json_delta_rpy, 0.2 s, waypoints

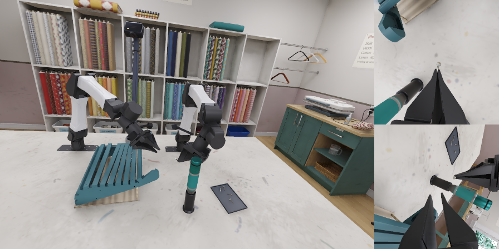R 334 143 162, 42 68 -60, 3 65 76, 15. L 387 241 145, 6 -40 -92, -79 54 -28, 1. Camera 990 135 556, -91 18 -37, 15 98 11

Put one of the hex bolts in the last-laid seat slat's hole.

{"right": {"position": {"x": 10.6, "y": 19.0, "z": 4.9}, "rotation": {"roll": 4.5, "pitch": -0.5, "yaw": -0.5}}, "left": {"position": {"x": -12.8, "y": -17.8, "z": 10.7}, "rotation": {"roll": -3.3, "pitch": 0.4, "yaw": 0.8}, "grip": 0.00}}
